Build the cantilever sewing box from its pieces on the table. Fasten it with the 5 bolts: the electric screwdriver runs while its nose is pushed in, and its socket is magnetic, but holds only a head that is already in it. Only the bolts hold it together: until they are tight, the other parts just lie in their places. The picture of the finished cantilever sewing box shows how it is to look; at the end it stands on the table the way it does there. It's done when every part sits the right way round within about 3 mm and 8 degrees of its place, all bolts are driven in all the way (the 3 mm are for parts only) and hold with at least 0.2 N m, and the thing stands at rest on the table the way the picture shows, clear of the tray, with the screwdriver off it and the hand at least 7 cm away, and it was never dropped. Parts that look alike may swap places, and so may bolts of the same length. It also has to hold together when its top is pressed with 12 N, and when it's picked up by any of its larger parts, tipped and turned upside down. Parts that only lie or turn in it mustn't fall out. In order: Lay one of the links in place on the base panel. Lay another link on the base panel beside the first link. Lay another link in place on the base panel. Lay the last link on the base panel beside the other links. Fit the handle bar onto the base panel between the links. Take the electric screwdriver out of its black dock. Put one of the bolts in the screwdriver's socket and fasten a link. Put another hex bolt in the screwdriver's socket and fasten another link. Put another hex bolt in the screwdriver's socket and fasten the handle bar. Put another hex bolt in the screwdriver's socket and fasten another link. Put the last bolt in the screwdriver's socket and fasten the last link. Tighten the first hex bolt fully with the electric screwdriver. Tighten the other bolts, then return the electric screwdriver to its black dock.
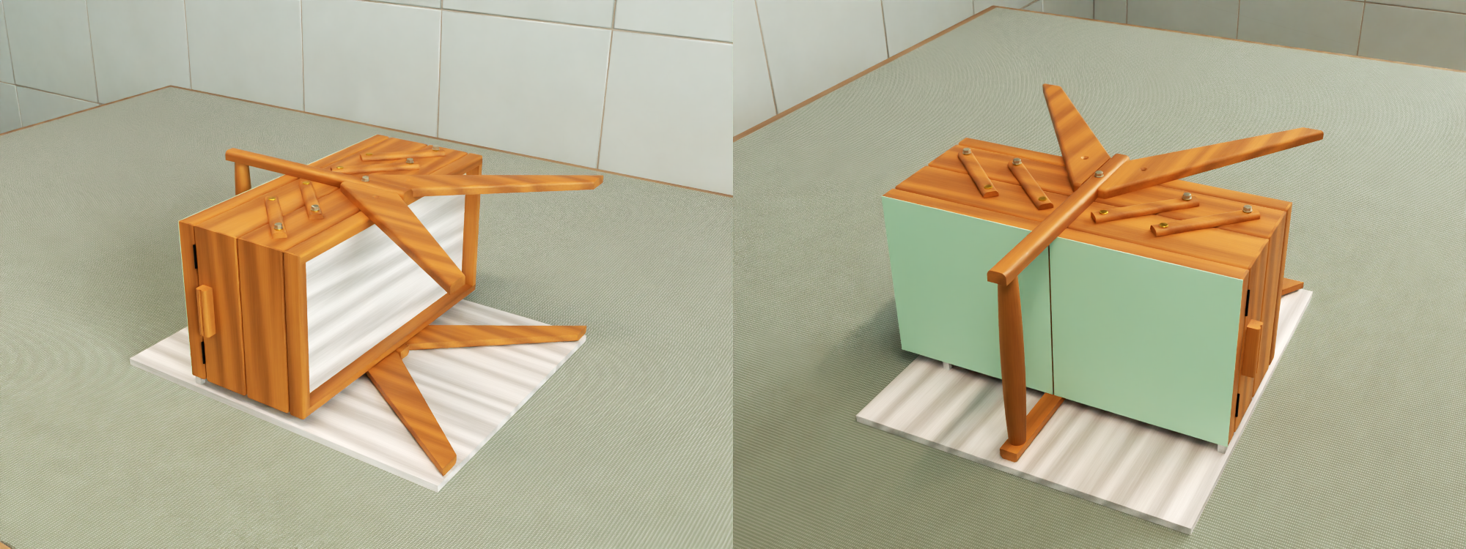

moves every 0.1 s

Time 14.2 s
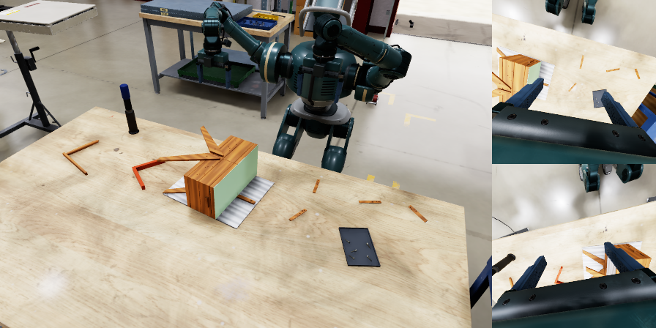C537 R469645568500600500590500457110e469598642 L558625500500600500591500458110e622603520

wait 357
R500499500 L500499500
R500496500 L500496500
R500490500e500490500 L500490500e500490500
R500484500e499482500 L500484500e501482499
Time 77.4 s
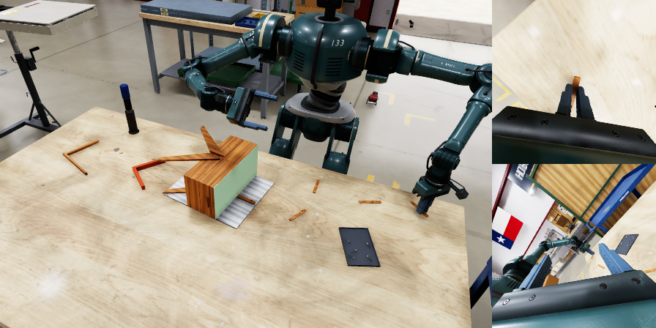C537 R521629483591500458468565431086e450635577 L651707457498600498406498465010e691609503

R500500500500500500460 L470475503496508510500
R500501500500500500460 L464476503495510513500
R500500500500500500460 L462476502494511514500
R500500500500500500461 L461476502494511514500
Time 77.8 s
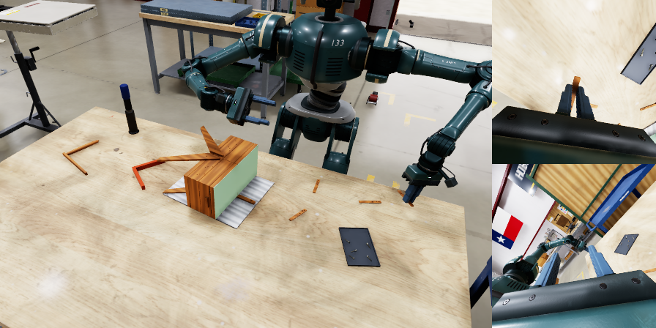C537 R521629483591500458468565431050e450636577 L635696458478597492404477482010e694609509

L462476502495511514500
L463476501495511514500
L463477502494511514500
L462477504494511514500
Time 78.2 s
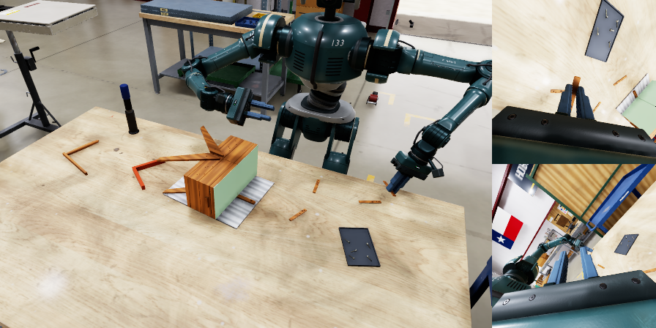C537 R521629483591500458468565431024e450636577 L618686459457590489410457500010e695609509

L461476505494511514500
L461476505494511514500
L462476506495511514500
L463475506495511514500
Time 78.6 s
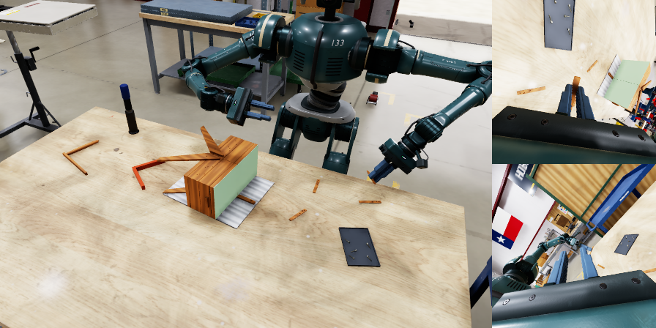C537 R521629483591500458468565431024e450636577 L601675461438578491422440519010e693608507

L462474506494511514500
L462474506494511513500
L462475505494511513500
L462476506494511514500
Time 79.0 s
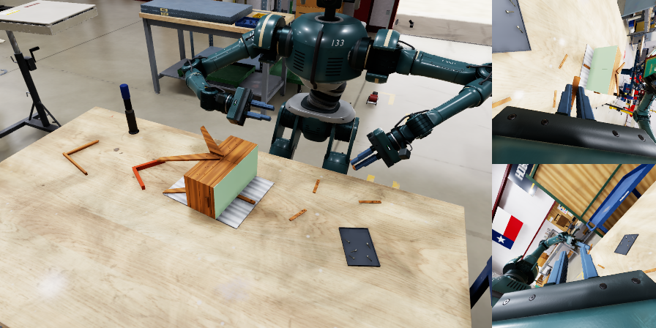C537 R521629483591500458468565431024e450636577 L583664463422563497441429538010e690608501

L462475507495511514500
L463474507495511514500
L464474507494511514500
L465475508494511514500e483501480
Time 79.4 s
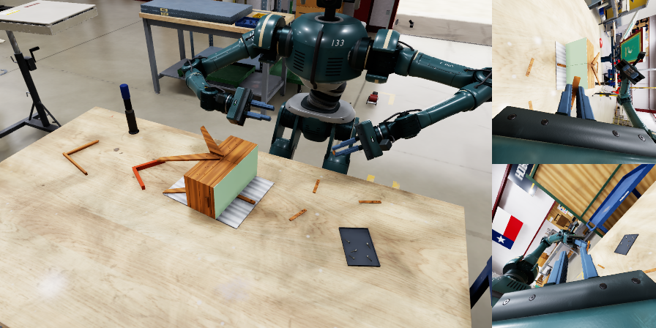C537 R521629483591500458468565431024e450636577 L567652467411545507465422552010e684608492

L466475507494511514500
L466475506494511514500
L466475507494511514500
L466474507494511514500
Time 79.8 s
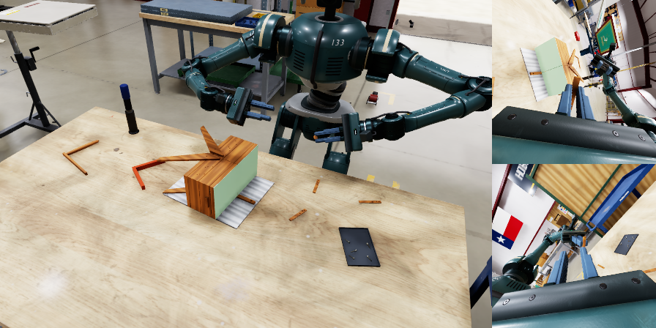C537 R521629483591500458468565431024e450635577 L551641469406527519491423563010e675611483

L467474506494511514500
L467475506494511514500
L467477506495510514500
L469477506495510513500
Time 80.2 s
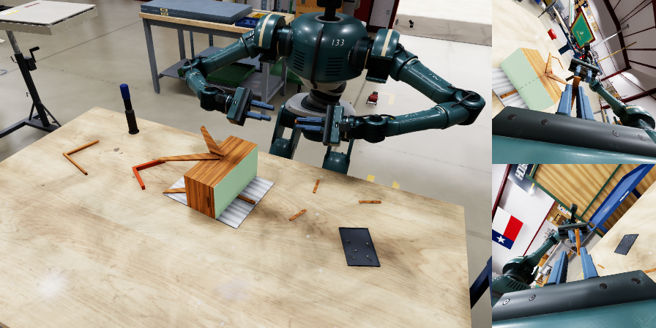C537 R521629483591500458468565431024e450635577 L537630472406509534518430569010e662619475

L473479506495509511500
L480485504496507509500
L487491502498504506500
L494496501
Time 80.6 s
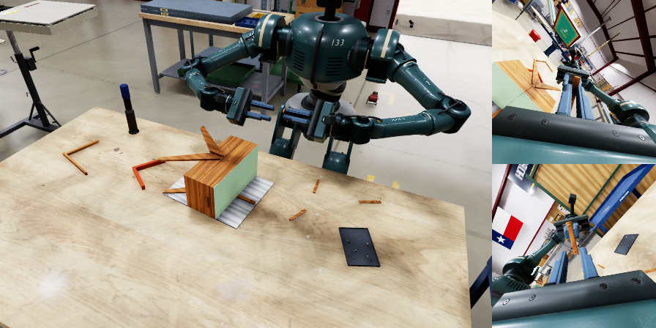C537 R521629483591500458468565431024e450635577 L529624474409500542532436570010e651624471

hold
L500500500500500500500
hold
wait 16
R502500500
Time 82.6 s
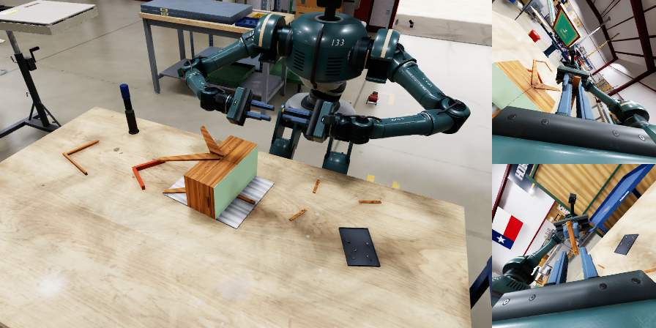C537 R521629483591500458468565431024e450635577 L529624474409500542532436570010e651624471

R509500497
R516501494501499501500
R519501492
R519499492
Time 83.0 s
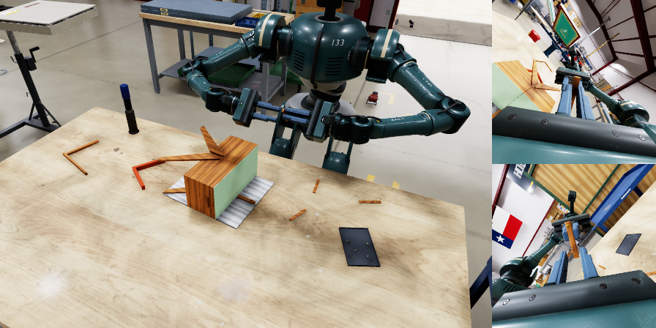C537 R527629480591501458468565431024e451636573 L529624474409500542532436570010e651624471

R514500494
R508500496
R503500497
R501500499
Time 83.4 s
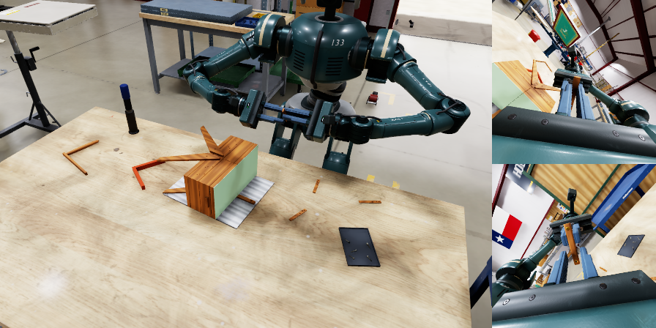C537 R531629478591501458468565431024e452636570 L529624474409500542532436570010e651624471

hold
R500500501500500500476
hold
hold
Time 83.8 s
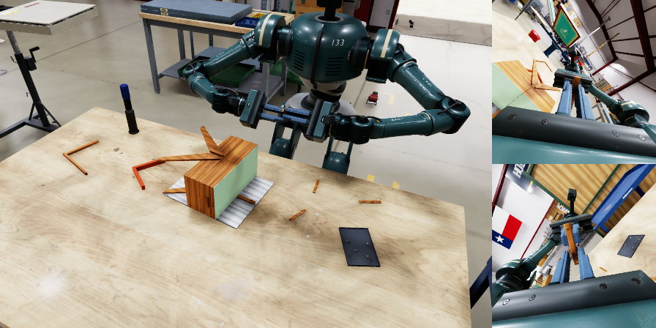C537 R531629479591501458468565431012e452636570 L529624474409500542532436570010e651624471

R500500500
hold
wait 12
L500501500500500500516
hold
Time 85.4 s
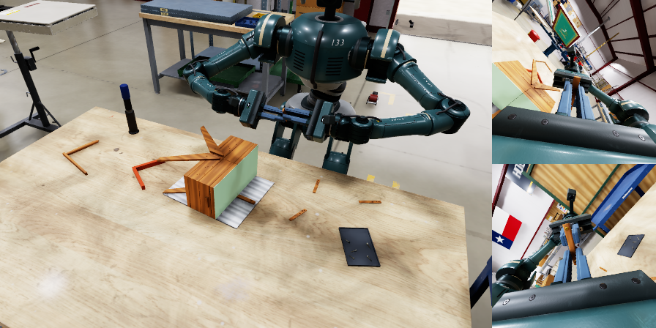C537 R531629479591501458468565431010e452636570 L529624474409500542533436570011e651624471

hold
hold
R496501501 L503499498
R487501505501500501500 L511500494
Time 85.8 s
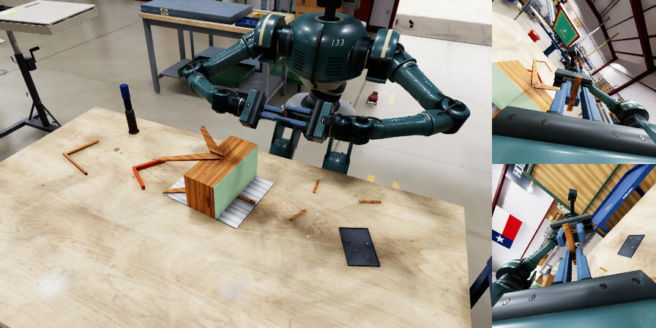C537 R530629479591501458468565431010e452636570 L529624473409500542532436570026e651624471

R482504508503501505500 L521504491498500498504
R484510510506501510500 L528514491496501493500e520487506
R487514510508501513500 L531523494493502489500
R487515510509502515500 L530528498491502487500
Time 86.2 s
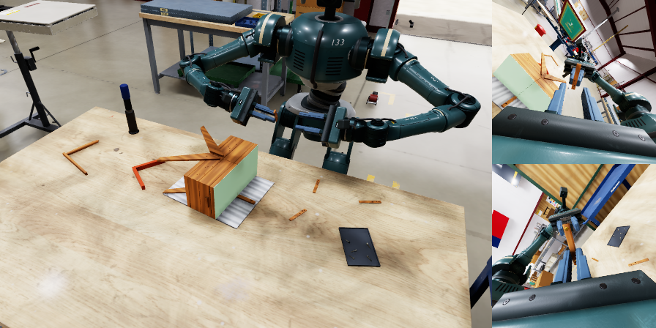C537 R523633483589516458458565437010e448629576 L540630470410511543527438573030e659619474

R487515510510502516500 L528529502491502486500
R487515511510502516500 L527530503491503485500
R487515512510502516500 L527531502491503485500
R487516512509502516500 L527531503491503485500
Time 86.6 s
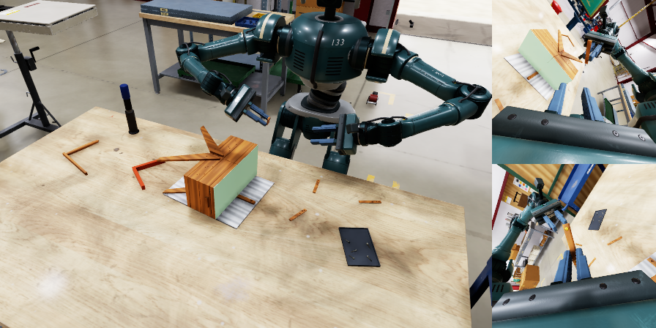C537 R518639487582540459443562447010e445619579 L551642471416533543518443580030e667614477

R487517512509502516500 L527531503490502485500
R487516512510502516500 L527531501490502485500
R486515512510502516500 L528530500491503485500
R486515513510502516500 L528529500491503485500e507491505
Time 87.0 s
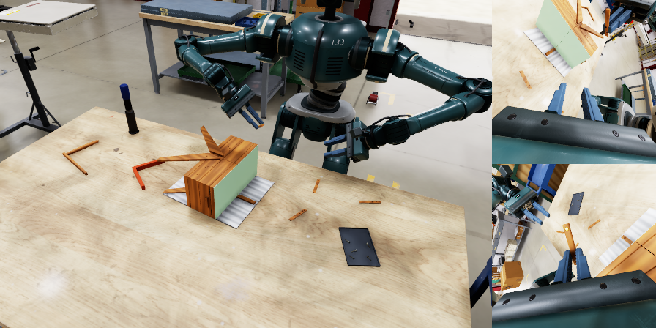C537 R512647493566566465425552459010e444613580 L565657471429559538508453588030e671611481

R486514513509502516500 L528529501490502485500
R486514512509501516500 L528529504490502485500
R487515511510502516500 L529530504491502485500
R486513511510502516500 L529529501491503485500
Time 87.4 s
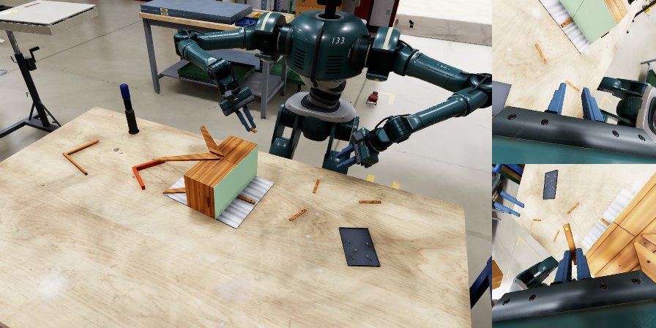C537 R506653498546585474413537468010e444608578 L578670472446579530501465594030e675609483

R485512512510502516500 L529529500490503485500
R485512513509502516500 L530528501490502485500
R485512513509502516500 L531527501491502485500
R485512513510502516500 L532526500491502485500
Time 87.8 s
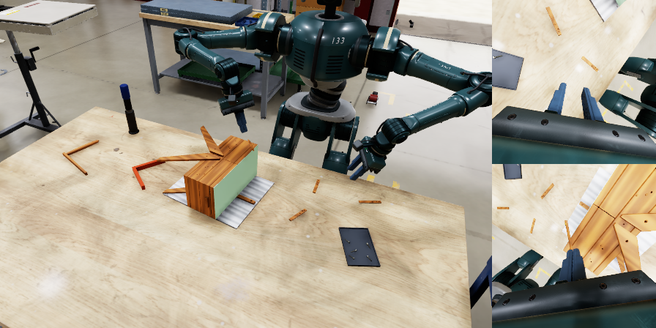C537 R499659504523596486405519475000e445605574 L591683473467592519499479598030e677609485

R485514513510502515500 L532526500491502485500
R486517512509501514500 L531527500490503485500
R506494495496499494500 L487489500504499506500
hold
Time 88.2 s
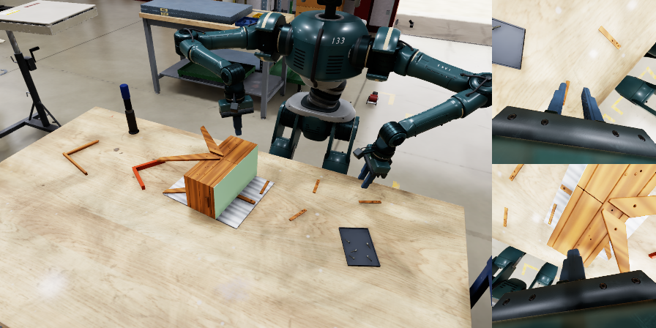C537 R496662506513599492403511477000e445605571 L598688473477596514498485599030e678610486

hold
hold
hold
L499500500
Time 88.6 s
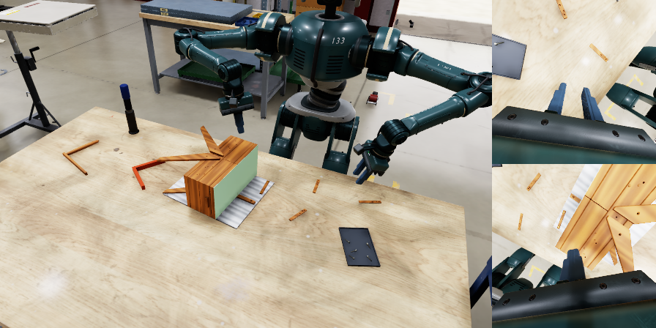C537 R497660505517598490404514476000e445605572 L596686472473595516498483598030e678609486

hold
hold
hold
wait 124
R500500500500500500540
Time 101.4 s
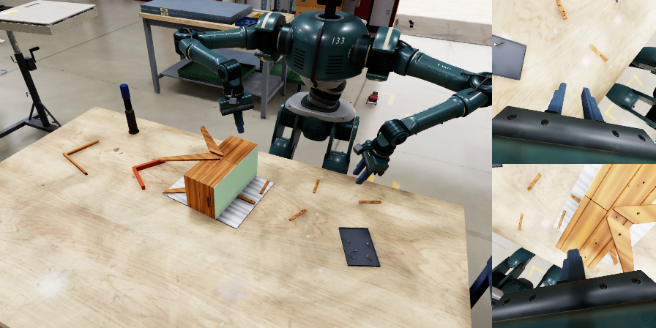C537 R497660505517598490404514476000e445605573 L595686472473595516498483598030e678609486

R502500498500498501540
R505501497501494502540
R509503495501490503540
R512504492501486503540
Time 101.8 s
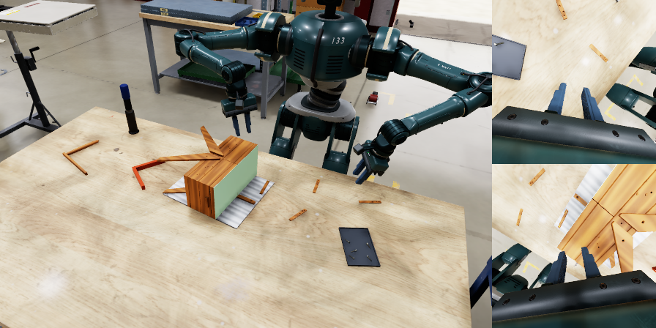C537 R500661504515599492407511466034e446605568 L595686472473595516498483598030e678609486

R514504491501484504540
R515504491501483504540
R514503491501483504540
R514503491501483505540
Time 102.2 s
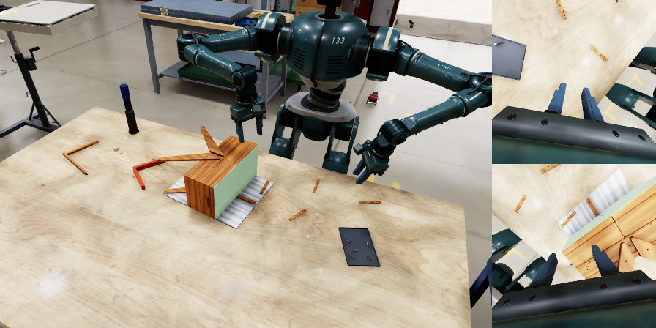C537 R506662500510599497418506443070e450605558 L595686472473595516498483598030e678609486

R514503491501483505500
R514503490501483504500e513495477
R515502490501483504500
R516503491501483504500
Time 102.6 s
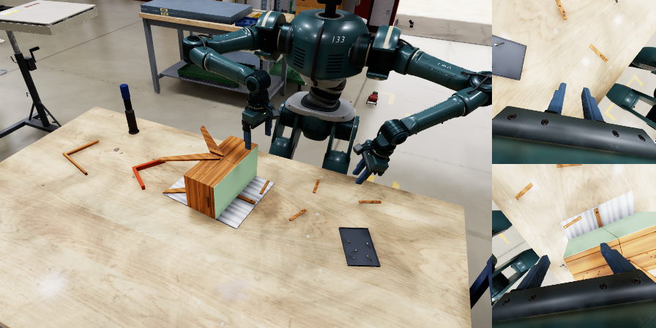C537 R513664495503600501436503423096e456603547 L595686472473595516498483598030e677609486

R516505491501483504500
R515505489500483504500
R512514490500485504500
R509529492501489503500
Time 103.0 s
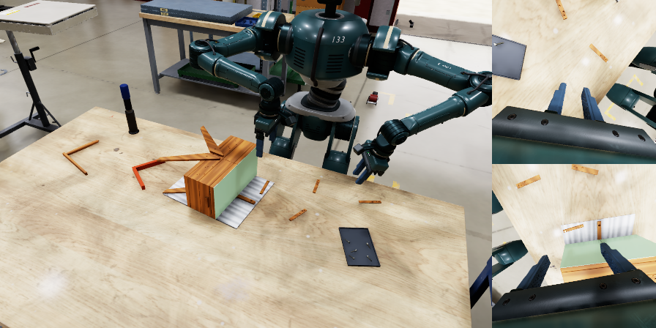C537 R519669491497600502456500410096e463604539 L595686473473595516498483598030e677609486

R506537496501494502500
R502538499
R500538500499499500500
R501538500
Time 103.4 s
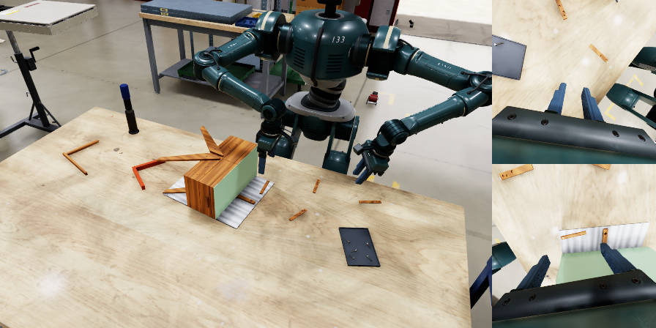C537 R520686490495600502460500408096e466613536 L595686473473595516498483598030e678609486

R501537500
R500535500
R500530500
R500523499
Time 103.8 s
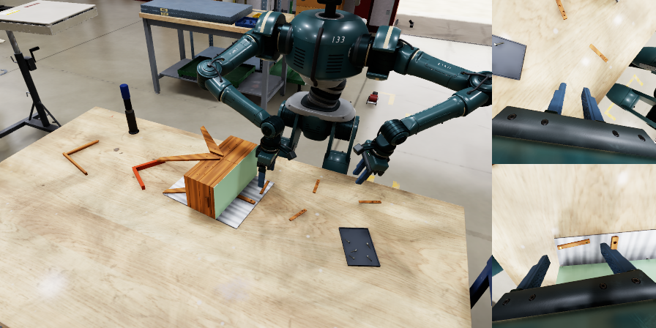C537 R520701490495600502460500408096e469621535 L595686472473595516498483598030e678609486

R500514500
hold
R500500500
hold
hold
R500500500
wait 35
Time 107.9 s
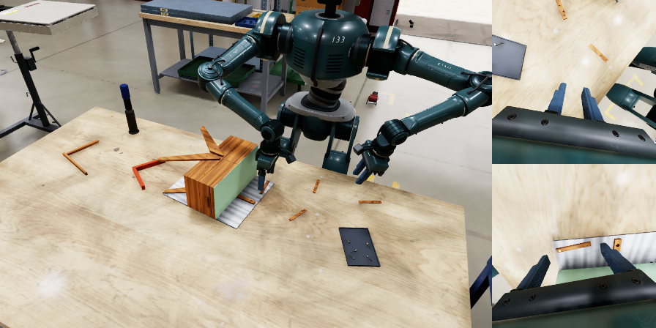C537 R520703490495600502460500408096e469623535 L595686472473595516498483598030e678609486

R500503500500500500494
R500510501
R499516502
R498516501
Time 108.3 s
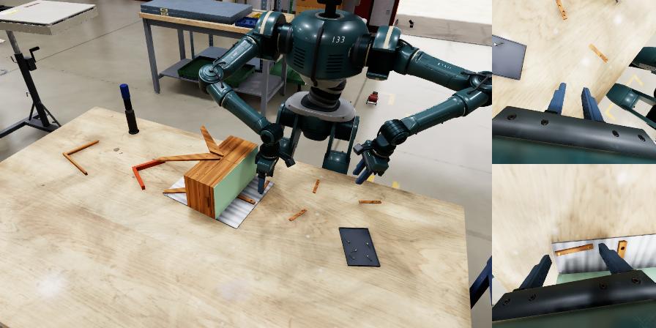C537 R519708491495600502460500409090e470625536 L595686472473595516498483598030e678609486

R498513501
R500509501
R500506500
hold
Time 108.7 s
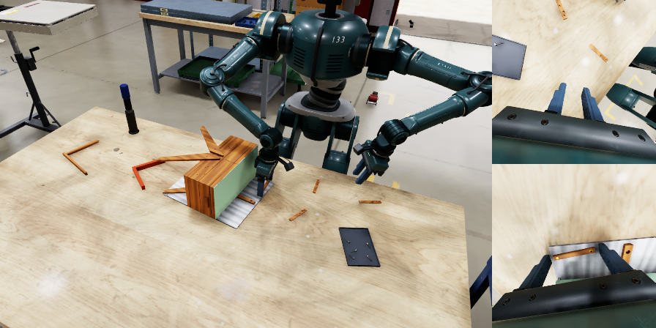C537 R519711491495600502460500408090e471627536 L595686472473595516498483598030e678609486

hold
hold
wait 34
R500500500500501500460
R500500500500501500460
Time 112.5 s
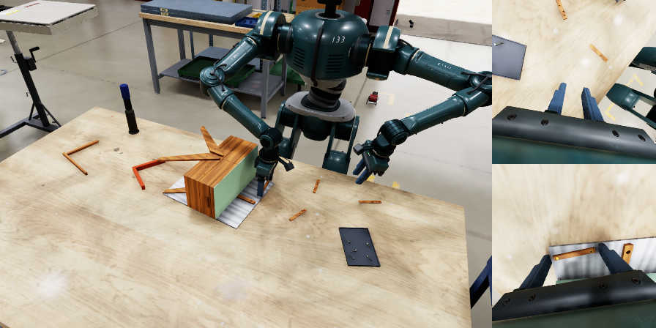C537 R519711491495600502459500409086e471627536 L595686472473595516498483598030e678609486

R500500500500500500460
R500500500500500500490
R500497500500500500490
R500489500500500500490
